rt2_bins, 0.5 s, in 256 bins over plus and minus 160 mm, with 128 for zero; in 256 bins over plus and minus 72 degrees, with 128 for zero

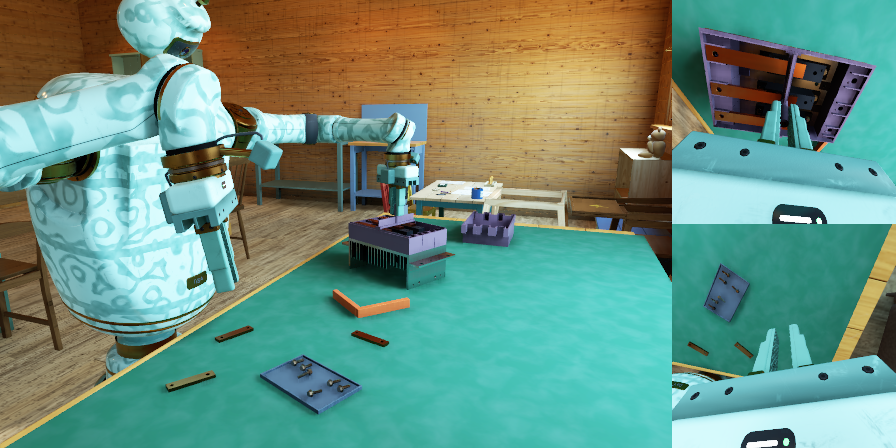R 453 -289 252, 16 8 -98, 43 -90 -1, 17. L 414 497 173, 0 0 -100, 88 -48 0, 11. Base. Camera 798 -733 445, -40 88 -23, 91 41 -1

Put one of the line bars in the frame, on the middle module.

0 128 128 128 128 128 128 217 128 128 131 128 128 128 197 128 128 128
